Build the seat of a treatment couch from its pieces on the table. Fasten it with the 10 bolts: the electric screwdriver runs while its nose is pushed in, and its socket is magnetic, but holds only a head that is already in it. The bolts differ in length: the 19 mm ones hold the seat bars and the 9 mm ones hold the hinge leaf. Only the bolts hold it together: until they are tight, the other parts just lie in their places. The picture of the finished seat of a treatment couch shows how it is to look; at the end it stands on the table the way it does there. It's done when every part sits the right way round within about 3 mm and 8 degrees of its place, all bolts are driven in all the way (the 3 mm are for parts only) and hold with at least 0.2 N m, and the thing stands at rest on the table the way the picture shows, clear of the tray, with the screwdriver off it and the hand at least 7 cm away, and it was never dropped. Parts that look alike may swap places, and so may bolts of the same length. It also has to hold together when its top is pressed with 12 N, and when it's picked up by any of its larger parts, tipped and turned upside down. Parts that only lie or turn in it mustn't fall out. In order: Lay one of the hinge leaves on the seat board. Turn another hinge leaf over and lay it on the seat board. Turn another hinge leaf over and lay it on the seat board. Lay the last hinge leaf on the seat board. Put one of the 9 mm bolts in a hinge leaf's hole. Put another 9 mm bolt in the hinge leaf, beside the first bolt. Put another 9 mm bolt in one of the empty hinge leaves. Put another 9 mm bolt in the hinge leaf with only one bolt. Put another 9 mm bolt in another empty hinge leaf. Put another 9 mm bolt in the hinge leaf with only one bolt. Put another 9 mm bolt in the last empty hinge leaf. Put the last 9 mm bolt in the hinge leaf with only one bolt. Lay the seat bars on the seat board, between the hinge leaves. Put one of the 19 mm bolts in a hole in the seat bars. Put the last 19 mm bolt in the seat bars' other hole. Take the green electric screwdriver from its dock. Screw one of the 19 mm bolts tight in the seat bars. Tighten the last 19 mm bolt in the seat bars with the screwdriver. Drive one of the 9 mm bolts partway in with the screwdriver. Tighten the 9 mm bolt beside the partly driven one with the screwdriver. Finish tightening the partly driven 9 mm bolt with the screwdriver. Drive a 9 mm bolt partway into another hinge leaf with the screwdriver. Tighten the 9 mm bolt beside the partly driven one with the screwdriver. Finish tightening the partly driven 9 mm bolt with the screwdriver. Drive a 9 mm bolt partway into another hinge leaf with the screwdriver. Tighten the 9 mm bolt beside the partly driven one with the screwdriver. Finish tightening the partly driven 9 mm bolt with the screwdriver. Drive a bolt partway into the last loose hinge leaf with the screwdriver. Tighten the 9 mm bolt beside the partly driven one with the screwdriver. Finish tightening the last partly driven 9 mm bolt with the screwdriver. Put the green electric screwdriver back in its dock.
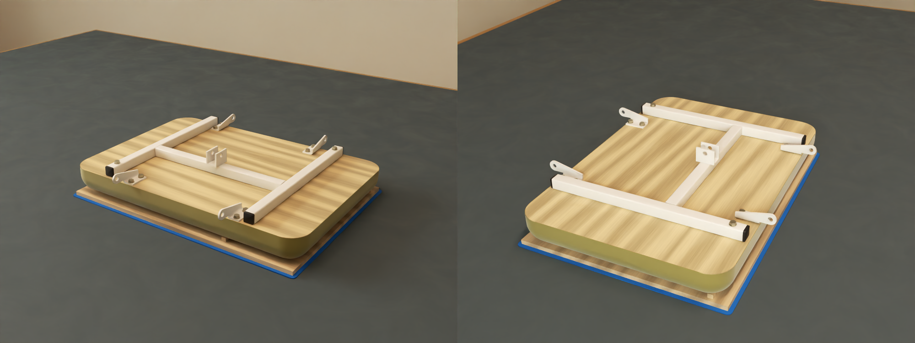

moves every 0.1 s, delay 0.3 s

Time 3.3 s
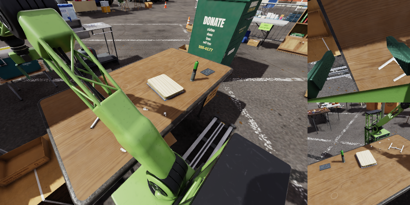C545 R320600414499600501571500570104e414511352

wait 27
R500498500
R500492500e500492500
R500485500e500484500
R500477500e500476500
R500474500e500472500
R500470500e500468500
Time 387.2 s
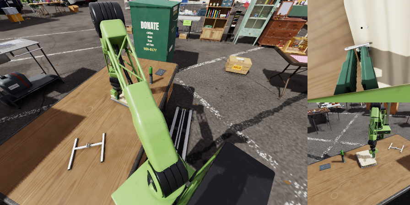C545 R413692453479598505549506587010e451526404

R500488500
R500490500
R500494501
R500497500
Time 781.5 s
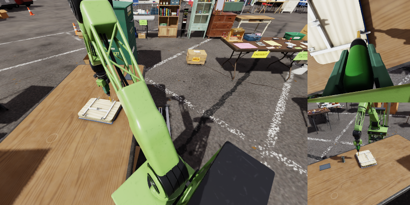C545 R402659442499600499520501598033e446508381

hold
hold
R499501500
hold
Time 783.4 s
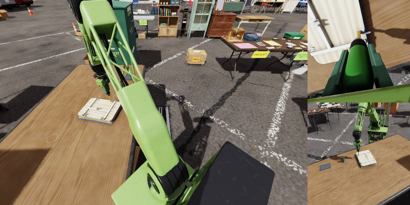C545 R402659442500600498520502598033e446508381

hold
R499501500
hold
hold
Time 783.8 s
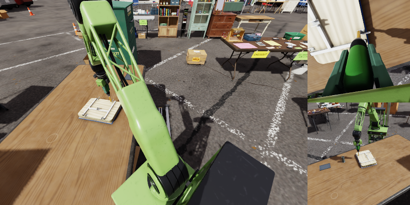C545 R402659442500600498520502598033e446509381

hold
hold
hold
hold
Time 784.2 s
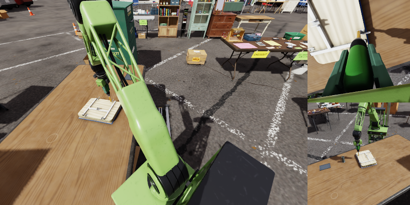C545 R402659442500600498520502598033e446508381

hold
hold
R499499501
R499498500
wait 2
R498499500
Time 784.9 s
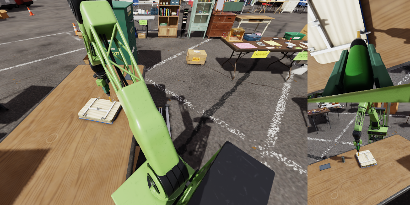C545 R402659442500600498520502598033e446508381

hold
R499500500
R499501500
hold
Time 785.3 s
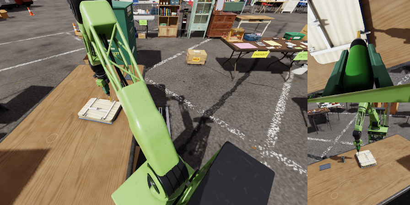C545 R402659442500600499520501598033e446508381

hold
hold
hold
hold
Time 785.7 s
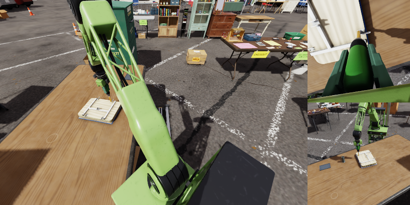C545 R402659442500600499520501598033e446508381

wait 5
R499499500
R499498500
hold
hold
R498499500
R498500500
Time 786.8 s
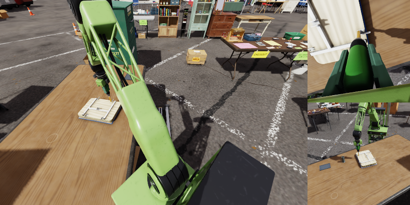C545 R402659442500600499520501598033e446508380

hold
R499501500
hold
hold
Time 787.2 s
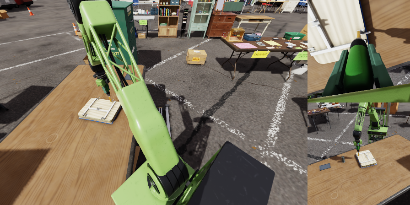C545 R402659442500600499520501598033e446508381

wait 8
R499500500
R499499500
R499498500
hold
hold
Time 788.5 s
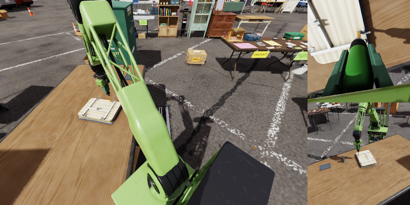C545 R402659442500600499520501598033e446508381

R498499500
R498500500
hold
R499501500
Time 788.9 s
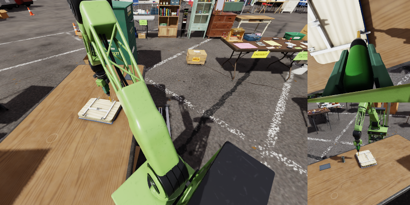C545 R402659442500600499520501598033e446508380

hold
hold
hold
hold
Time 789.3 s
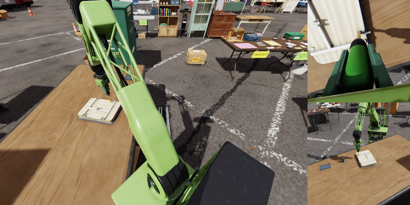C545 R402659442500600499520501598033e446508381

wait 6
R499500500
R499498500
hold
hold
R498499500
hold
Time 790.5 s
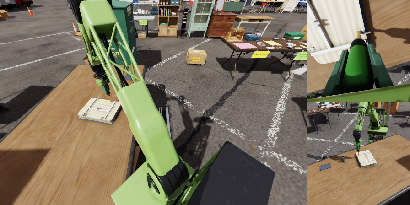C545 R402659442500600499520501598033e446508380

R498500500
hold
R499501500
hold
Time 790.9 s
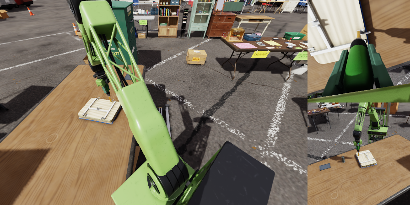C545 R402659442500600499520501598033e446508381

hold
hold
hold
hold
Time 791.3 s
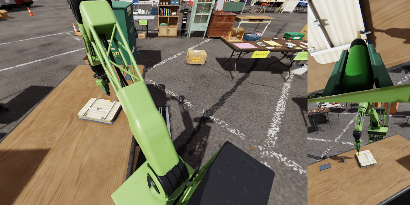C545 R402659442500600499520501598033e446508381

hold
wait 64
R500501500
R501502500
R501503500
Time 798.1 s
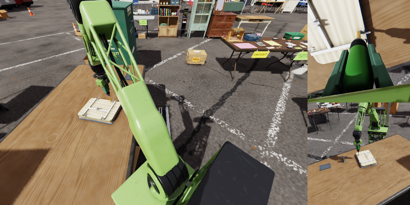C545 R402659442500600499520501598033e446508381

R500504500
R500504500
R500504500
R500504500
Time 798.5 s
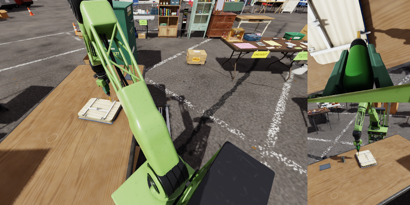C545 R402660442499600499520501598033e446508381

hold
hold
hold
hold
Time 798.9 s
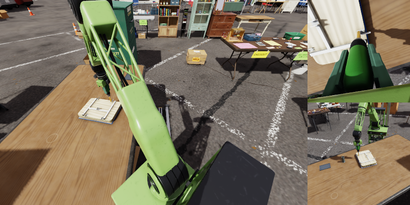C545 R402660442499600499520501598033e446508381

hold
hold
hold
hold
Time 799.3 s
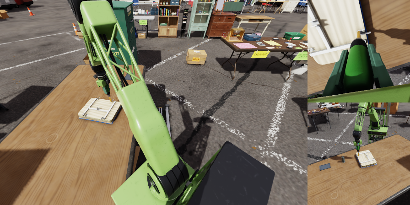C545 R402660442499600499520501598033e446508381

hold
hold
hold
hold
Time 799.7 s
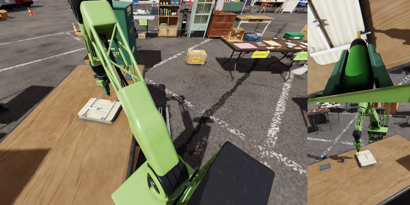C545 R402660442499600499520501598033e446508381

hold
hold
hold
hold
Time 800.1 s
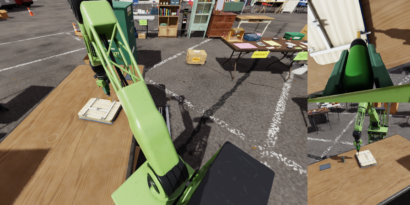C545 R402660442499600499520501598033e446508381

R500503500
hold
hold
R500502500
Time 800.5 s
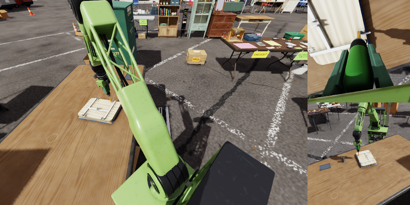C545 R402660442499600499520501598033e446508381

R500501500
R500500500
R500500500
hold
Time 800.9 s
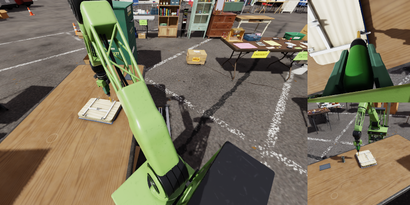C545 R402660442499600499520501598033e446508381

hold
hold
hold
hold
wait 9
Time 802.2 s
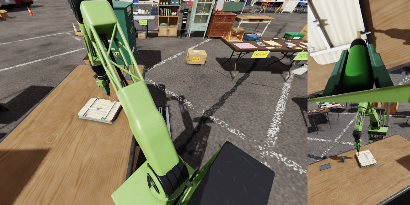C545 R403660441499600499520501598033e446508381

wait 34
R499500500
hold
R500499500
R500496500
R500493501
R501493504
R502495508
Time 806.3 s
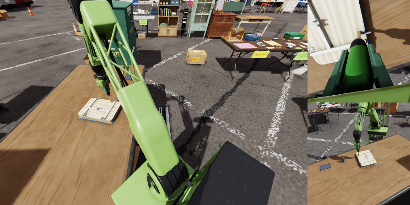C545 R402660441499600499520501598033e446508381

R501499509
R501500508
R501501505
R500502502
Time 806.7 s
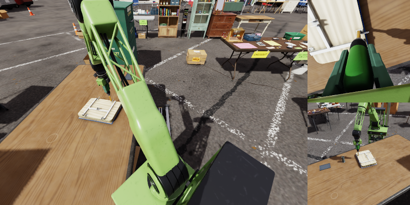C545 R403658444499600499520501598033e447508381

hold
R500502500
hold
hold
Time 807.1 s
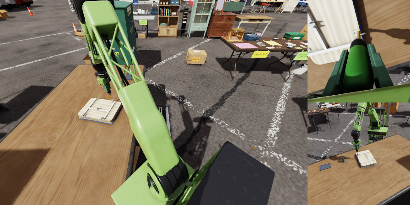C545 R403659446499600499520501598033e447509382

R500502500
hold
hold
R501502500
hold
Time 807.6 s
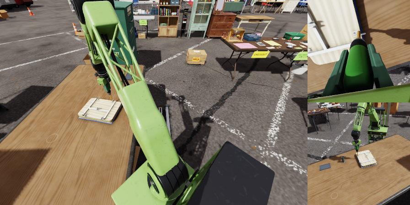C545 R403659446499600499520501598033e447509383

R500503500
hold
hold
hold
hold
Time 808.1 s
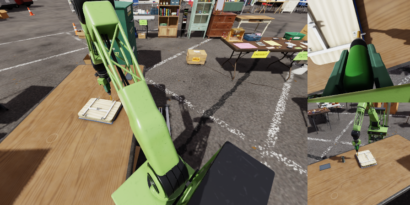C545 R403659446498600499520501598033e447509383

hold
hold
hold
hold
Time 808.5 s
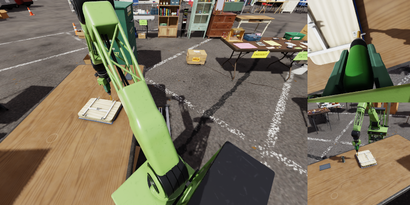C545 R403659446499600499520501598033e447509383

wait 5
R499503500
R499504500
hold
R500503499
hold
R500502499
R501503500
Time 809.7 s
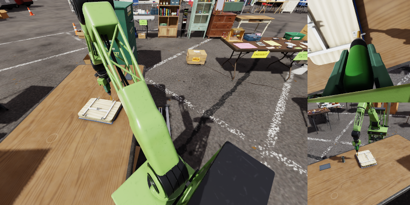C545 R403659446499600499520501598033e447509383

hold
hold
R500502501
hold
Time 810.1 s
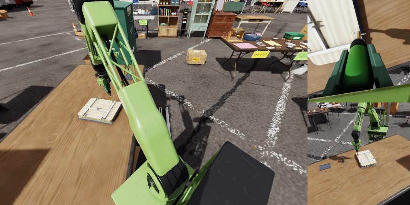C545 R403659445499600499520501598033e447509383

hold
hold
R500501500
R500501499
